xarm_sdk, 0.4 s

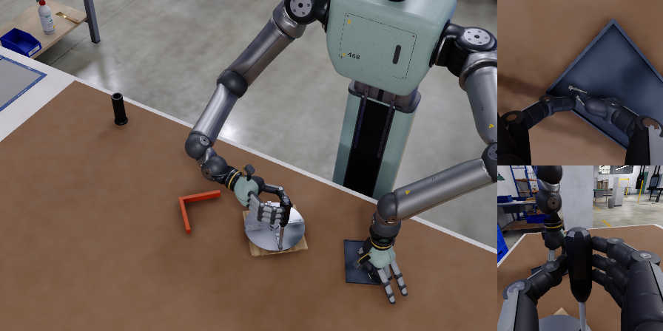R 528 -63 195, 11 99 -6, 99 -11 4, 23, tips 0 -21 145, 23 20 146, 0 19 146, -23 19 147. L 468 209 4, 1 3 -100, -45 -89 -3, 8, tips 0 14 129, 23 -103 129, 0 -12 131, -23 -102 129. Base. Camera 1499 333 1477, -61 -32 -73, -48 88 2
right.set_servo_cartesian([527.8, -63.2, 194.9, 144.9, -86.1, 118.7])
right.set_gripper_position(153)
right.move_thumb(0.0, -21.1, 144.8)
right.move_index(23.0, 19.8, 146.0)
right.move_middle(0.0, 19.3, 145.9)
right.move_ring(-23.0, 18.6, 146.7)
left.set_servo_cartesian([467.6, 209.4, 4.1, -178.5, 0.2, -26.6])
left.set_gripper_position(57)
left.move_thumb(0.0, 13.9, 128.7)
left.move_index(23.0, -102.6, 129.0)
left.move_middle(0.0, -12.3, 130.5)
left.move_ring(-23.0, -102.3, 129.2)
base.move(0.0, 0.0, 0.0)

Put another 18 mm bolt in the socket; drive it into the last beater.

right.set_servo_cartesian([526.8, -63.7, 189.9, 151.1, -85.7, 112.5])
right.set_gripper_position(51)
right.move_thumb(0.0, 4.6, 133.3)
right.move_index(23.0, 3.5, 140.3)
right.move_middle(0.0, 5.5, 140.9)
right.move_ring(-23.0, 4.1, 140.8)
left.set_servo_cartesian([467.3, 209.7, 3.1, -178.6, 0.2, -26.6])
left.set_gripper_position(3)
left.move_thumb(0.0, 8.3, 128.6)
left.move_index(23.0, -102.9, 128.8)
left.move_middle(0.0, -5.3, 130.3)
left.move_ring(-23.0, -102.5, 129.4)
base.move(0.1, 0.1, 0.0)
